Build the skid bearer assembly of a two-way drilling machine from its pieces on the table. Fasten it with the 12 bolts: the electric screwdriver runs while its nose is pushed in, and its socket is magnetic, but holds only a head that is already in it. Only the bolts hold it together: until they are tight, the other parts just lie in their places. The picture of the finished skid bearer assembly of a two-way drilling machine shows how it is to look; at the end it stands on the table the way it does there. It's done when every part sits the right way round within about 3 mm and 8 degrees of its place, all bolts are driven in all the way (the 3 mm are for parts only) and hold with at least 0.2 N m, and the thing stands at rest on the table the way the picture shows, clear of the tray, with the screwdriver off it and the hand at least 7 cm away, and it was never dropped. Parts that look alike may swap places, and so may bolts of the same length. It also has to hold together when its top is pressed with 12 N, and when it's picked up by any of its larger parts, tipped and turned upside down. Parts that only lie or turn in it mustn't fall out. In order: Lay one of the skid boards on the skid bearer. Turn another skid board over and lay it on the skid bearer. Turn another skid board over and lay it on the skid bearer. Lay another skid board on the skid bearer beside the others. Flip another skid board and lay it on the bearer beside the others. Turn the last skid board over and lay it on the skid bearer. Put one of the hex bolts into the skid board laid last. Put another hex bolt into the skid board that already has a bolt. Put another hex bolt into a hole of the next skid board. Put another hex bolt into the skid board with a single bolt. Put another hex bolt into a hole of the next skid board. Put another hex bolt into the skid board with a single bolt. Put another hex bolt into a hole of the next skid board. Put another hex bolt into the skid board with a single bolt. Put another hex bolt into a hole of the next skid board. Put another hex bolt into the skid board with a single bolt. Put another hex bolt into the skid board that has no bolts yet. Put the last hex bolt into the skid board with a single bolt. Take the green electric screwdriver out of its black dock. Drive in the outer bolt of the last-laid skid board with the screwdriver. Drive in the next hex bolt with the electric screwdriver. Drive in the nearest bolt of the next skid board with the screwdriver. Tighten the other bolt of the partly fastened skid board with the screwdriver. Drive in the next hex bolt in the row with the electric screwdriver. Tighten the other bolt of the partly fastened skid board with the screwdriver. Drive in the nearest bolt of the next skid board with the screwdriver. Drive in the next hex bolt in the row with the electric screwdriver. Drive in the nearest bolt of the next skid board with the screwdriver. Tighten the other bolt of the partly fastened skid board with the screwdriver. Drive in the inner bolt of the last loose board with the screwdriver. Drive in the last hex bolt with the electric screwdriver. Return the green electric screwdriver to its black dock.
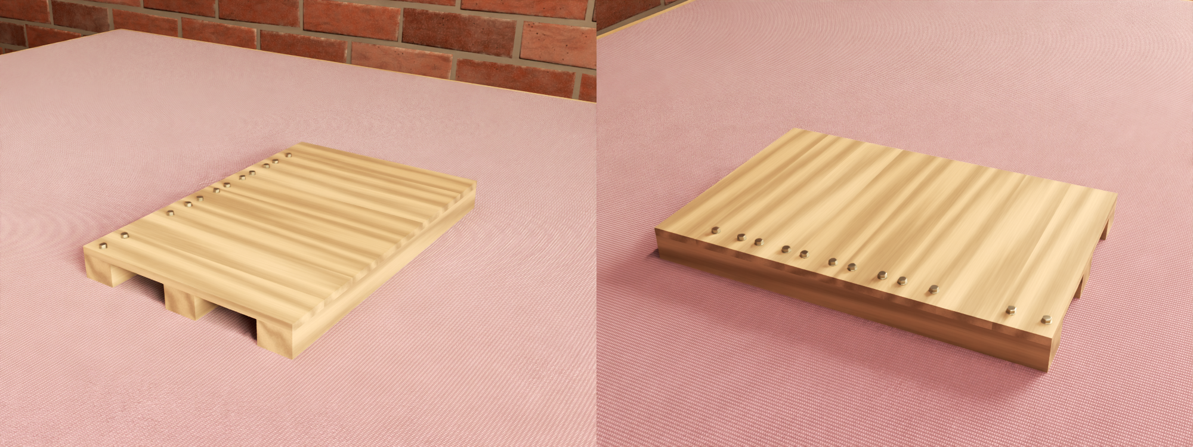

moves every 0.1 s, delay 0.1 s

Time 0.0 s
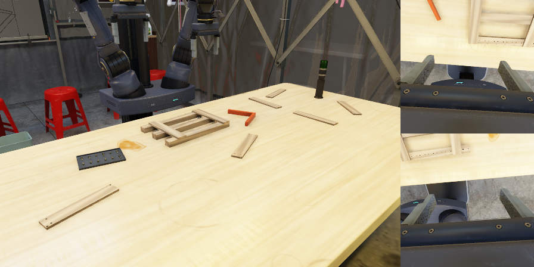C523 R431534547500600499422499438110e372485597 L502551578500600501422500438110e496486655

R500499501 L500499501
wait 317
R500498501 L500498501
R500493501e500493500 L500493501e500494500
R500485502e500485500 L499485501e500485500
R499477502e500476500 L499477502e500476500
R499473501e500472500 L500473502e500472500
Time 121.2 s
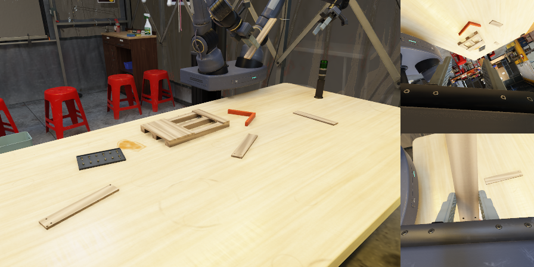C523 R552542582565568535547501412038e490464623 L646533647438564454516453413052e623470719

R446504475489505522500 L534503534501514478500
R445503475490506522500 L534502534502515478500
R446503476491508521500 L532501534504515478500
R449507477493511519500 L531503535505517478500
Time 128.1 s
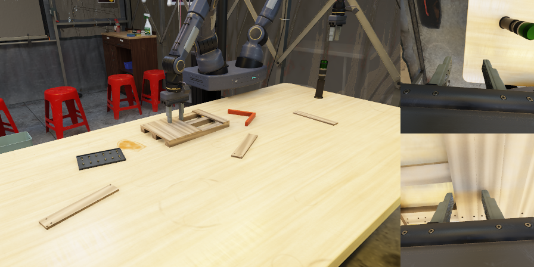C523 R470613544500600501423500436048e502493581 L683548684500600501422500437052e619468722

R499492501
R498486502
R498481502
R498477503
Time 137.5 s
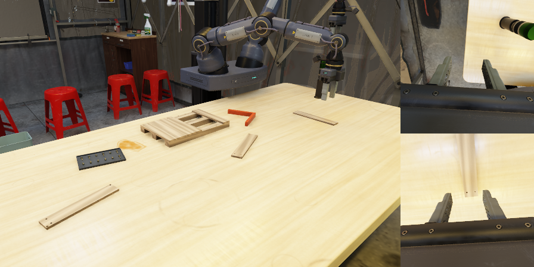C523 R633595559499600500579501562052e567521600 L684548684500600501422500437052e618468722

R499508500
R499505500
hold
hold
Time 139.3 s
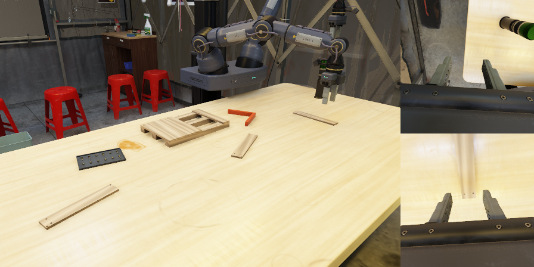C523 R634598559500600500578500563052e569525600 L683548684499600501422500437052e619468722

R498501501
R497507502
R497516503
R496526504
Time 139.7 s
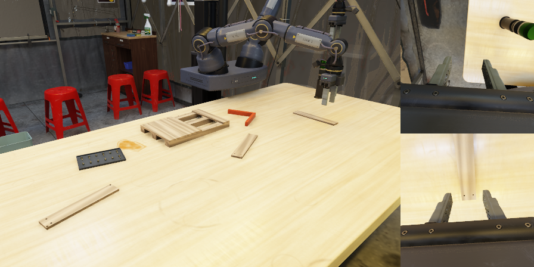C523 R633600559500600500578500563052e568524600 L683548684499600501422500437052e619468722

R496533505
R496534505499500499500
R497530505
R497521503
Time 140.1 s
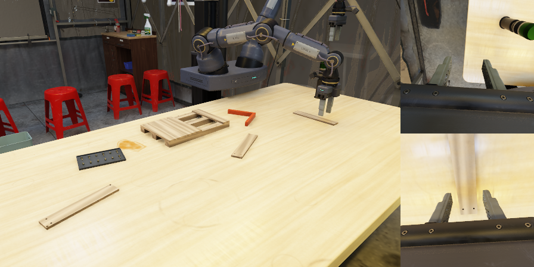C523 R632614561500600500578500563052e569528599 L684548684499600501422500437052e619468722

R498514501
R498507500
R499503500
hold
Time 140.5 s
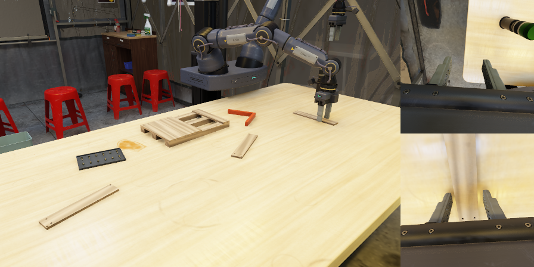C523 R632619562500600500578500563052e569531599 L683548684499600501422500437052e619468722

hold
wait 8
R498499500
R497498500
R497498499501500500500
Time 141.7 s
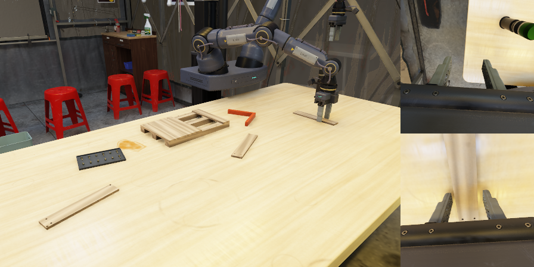C523 R632619562500600500578500563052e569531599 L683548684499600501422500437052e619468722

hold
hold
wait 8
R499499501500500500482
hold
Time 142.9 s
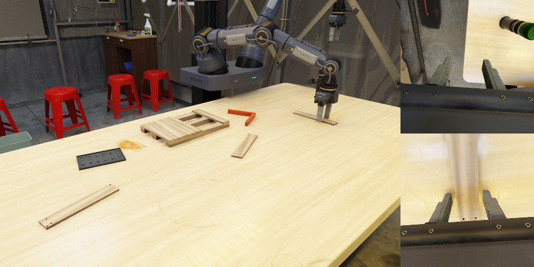C523 R632619561500600500578500563052e569531598 L683548684499600501422500437052e619468722

hold
R498499500
R498499500500500500492
hold
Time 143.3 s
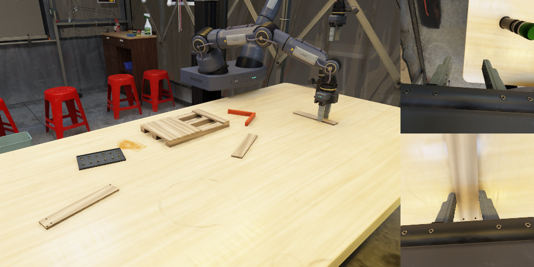C523 R632619561500600501578500563038e569531598 L683548684499600501422500437052e619468722

R499498500
R499496500500500500504
R498492500
R498486500
R494480500500504501500
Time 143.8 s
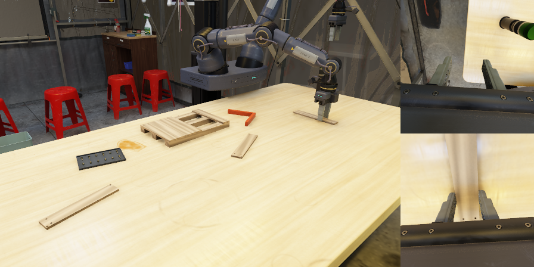C523 R632618561500600501578500563038e569530598 L684548684499600501422500437052e619468722

R487474500502509503500e497481502
R477472500504515505500 Le502502502
R467474500505521506500
R457480501506527508500
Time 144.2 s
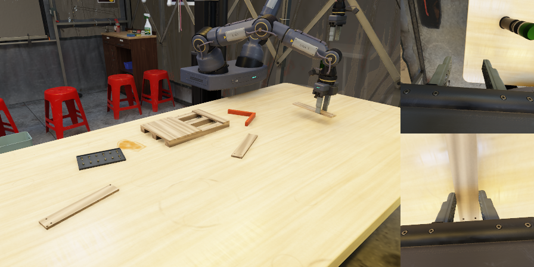C523 R627608561496600503585501553038e567522599 L683548684500600501422500438052e619468722

R449485501507531508500
R445493501507531509500
R443497500505531509500
R442499500503532510500
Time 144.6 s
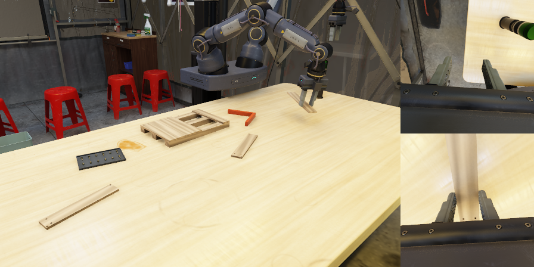C523 R608602562490598515599508514038e558509595 L683548684499600501422500438052e619469723

R443499499502532510500
R443498498501531510500e482482498
R442498496500530510500
R444499497498529509500
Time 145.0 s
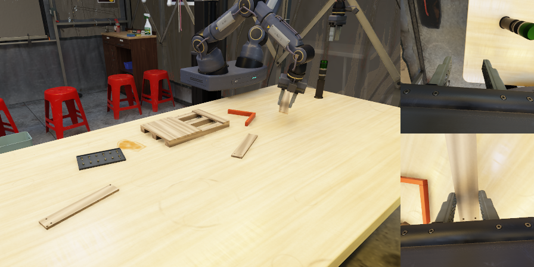C523 R584602561485596524593522470038e549500593 L683548684499600501422500437052e619469723

R443500498498529509500
R444500499497529509500
R442499497496529509500
R442499497495528508500e484487501
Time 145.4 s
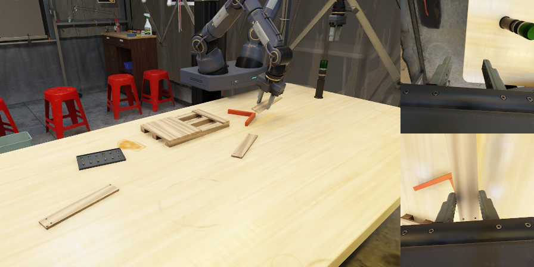C523 R561602561484595528568531434038e541493593 L683548684499600501422500437052e619469723

R444500496495528507500
R444501495494528507500
R445500494493528506500
R445500495492529506500e484492500
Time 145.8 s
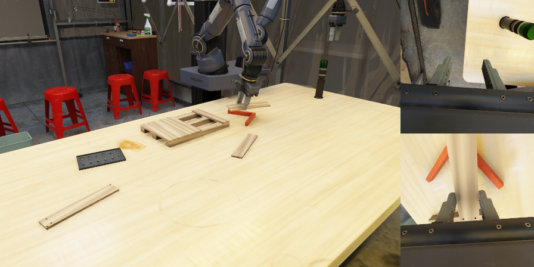C523 R538602559485595527532530410038e533488593 L683548684500600501422500437052e619469723

R444500496492531505500
R447500496492530503500
R444500495491531502500
R445500495490531502500e478495498
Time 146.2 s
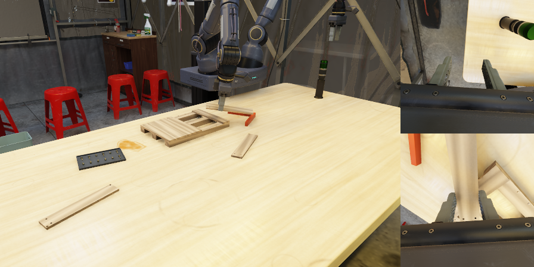C523 R515603557490597522488520403038e524484593 L683548684499600501422500437052e619469723

R445500494490532500500
R448500493490530499500
R450501493490528498500
R457503495491524498500
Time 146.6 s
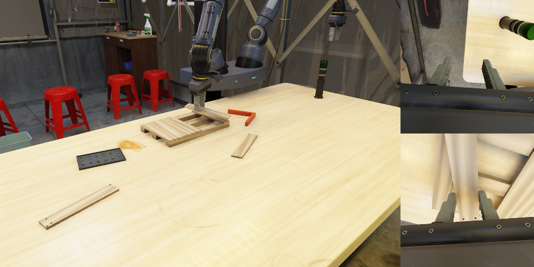C523 R492603554497599511446507416038e513482592 L683548684500600501422500437052e619469723

R466505497492519499500e483503495
R478508499495512500500
R489511500498505500500
R495510500499502500500
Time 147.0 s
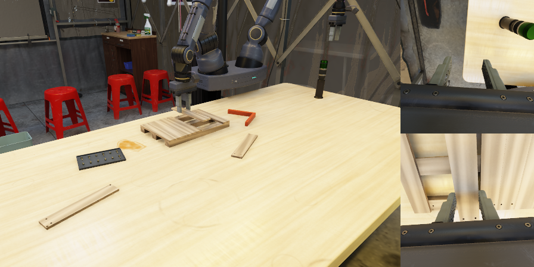C523 R478605553500600500425500434038e505483590 L683548684500600501422500437052e619469723

R499507501
R500503501
R500501501
hold
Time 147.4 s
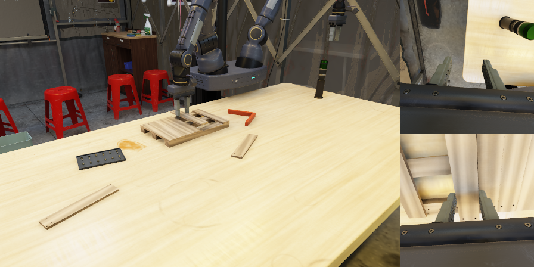C523 R477609553500600499424500435038e504485588 L683548684500600501422500437052e619469723

hold
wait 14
R501501500
R502503498
R503505497500501500500
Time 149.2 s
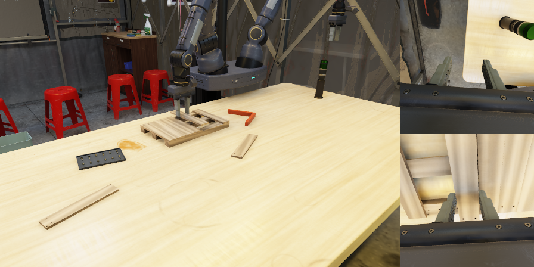C523 R477609553500600499424500435038e504486588 L683548684500600501422500437052e619469723

R504507496
R503507497
R501505498
R499502499
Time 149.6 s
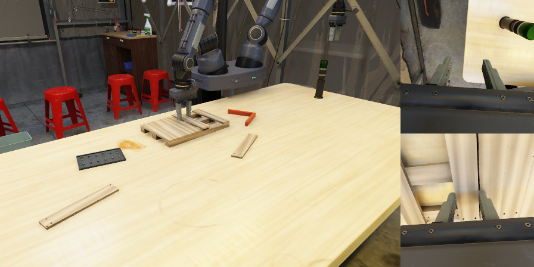C523 R479612551500600500423500436038e505488586 L683548684500600501422500437052e619469723

R498500499
R498499499
hold
hold
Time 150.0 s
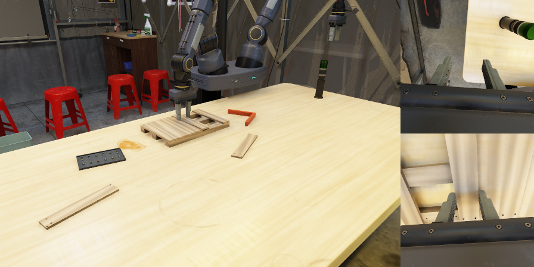C523 R478613550500600500423500436038e504489585 L683548684500600501422500437052e619469723

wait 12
R499500501500500501515
R499500501500500501510
hold
hold
R500499500
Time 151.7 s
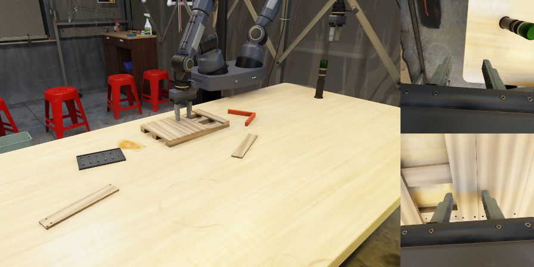C523 R478613550499600500423499436048e505489585 L683548684500600501422500437052e619469723

R500497500
R499494501
R498489502
R498483503
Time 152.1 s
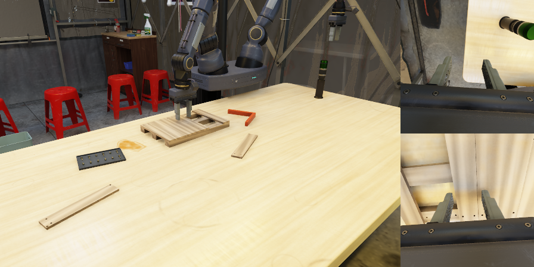C523 R478611550499600500423499436048e505488585 L683548684500600501422500437052e619469723

R498479503
R497477503
R497482503
R498486502
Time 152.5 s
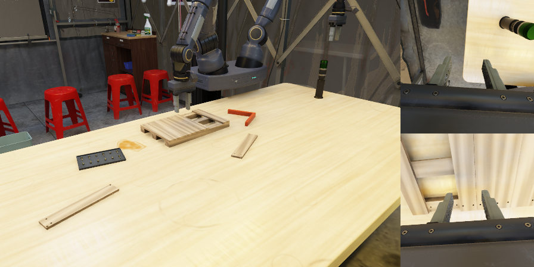C523 R477603551499600499423499436048e505483590 L683548684500600501422500437052e619469723

hold
hold
hold
hold
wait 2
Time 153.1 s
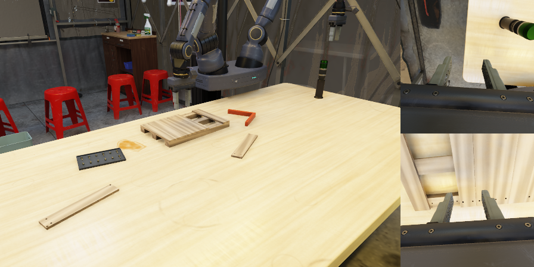C523 R477601552499600500423499436048e505481592 L683548684500600501422500437052e619469723

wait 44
R500498501 L499499501
R499496501 L499497501
R499493501 L499494498500499500500
R500490501 L498492494500497500500
R502484500 L496492485500493500500
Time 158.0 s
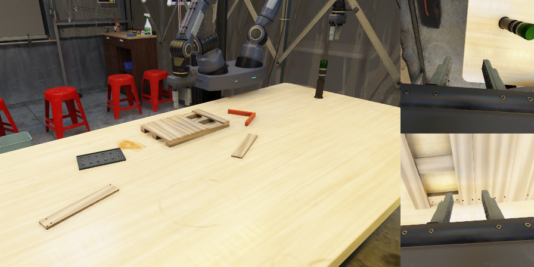C523 R477599552499600500423499436048e505480593 L683546683500600501423500437052e619468723

R503477500 L494493475500487500500
R505468499 L491495464500482500500
R507460499e503483525 L489498455500478499500
R509453499500501499500 L488500449500475499500
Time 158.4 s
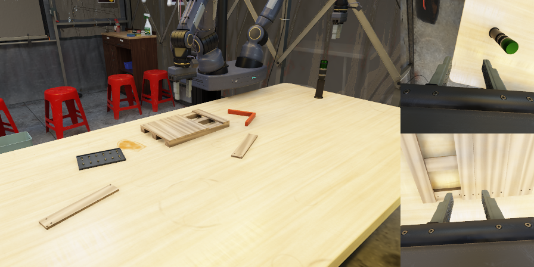C523 R478588551499600499423499436048e505475599 L680544671500600501437501422052e621469720

R511451499 L488501449499475500500
R511449498e496484529 L488501450499475500500
R511448499 L488500449499474500500
R514450498 L489500448500474500500
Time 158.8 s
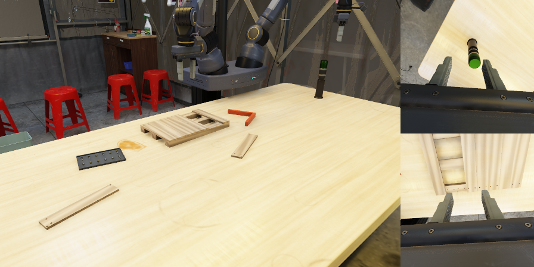C523 R483567550500600499423499437048e504468612 L675545649500600501469501405052e625471710

R517457497 L489500451500474500500
R524466495e505496510 L490506454499475500500
R532475494 L490514457499475500500
R538484492500501500500 L492524462500475500500
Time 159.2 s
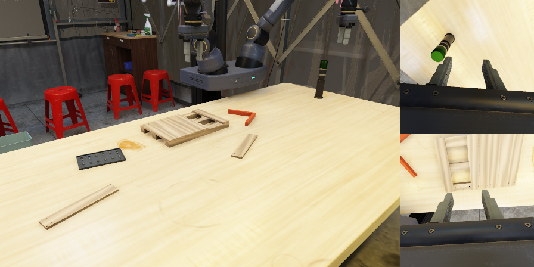C523 R491551548500600499423499437048e502464621 L671546629499600501506501400052e629476695

R539491491 L492533465500474499500
R533497492 L493539469499474499500
R523499495 L493541471499474499500
R513500498 L493542473499474500500
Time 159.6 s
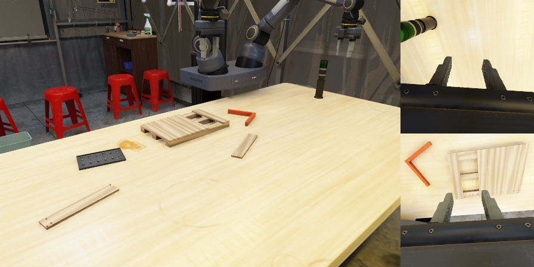C523 R506548544499600499422499437048e510465620 L668561614500600501542501409052e630481681

L493544473500474500500
L494543473500475500500
L493544473499475499500
L493542474499476499500
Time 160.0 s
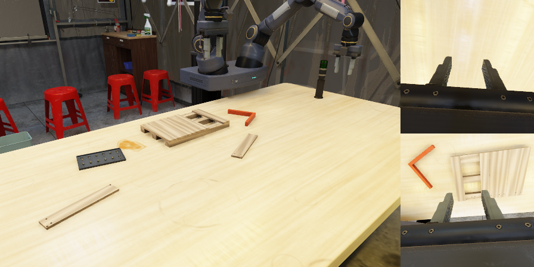C523 R508548544499600499422499437048e511465619 L665579602500600501572501431052e631491668

L495536477499479500500
L496528482499484500500
L497520489500489500500
L498510494500494500500
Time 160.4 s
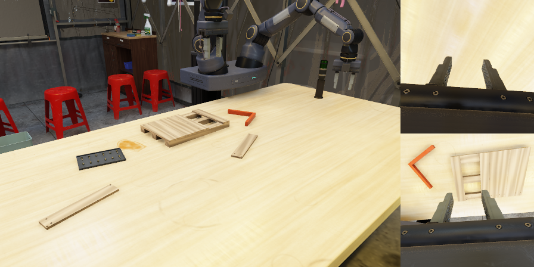C523 R508548544500600499422499437048e511465619 L663594593500600501588501453052e630501657

L499504498
hold
hold
hold
R500499501
